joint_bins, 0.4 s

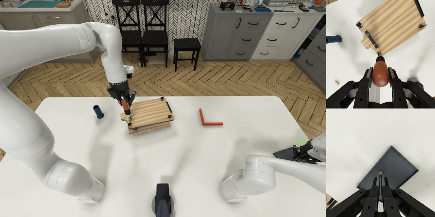R joints 67 -60 111 113 68 61 157, 203 -721 805, 0 0 -100, 57 82 0, 2. L joints 15 9 -11 99 1 73 -8, 386 177 1057, -1 -1 -100, -30 -95 1, 34. Camera -84 -1 1581, 63 -1 -77, -1 -100 0

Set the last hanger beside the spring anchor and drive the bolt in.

128 128 128 128 128 128 128 0 128 129 128 133 128 123 129 1
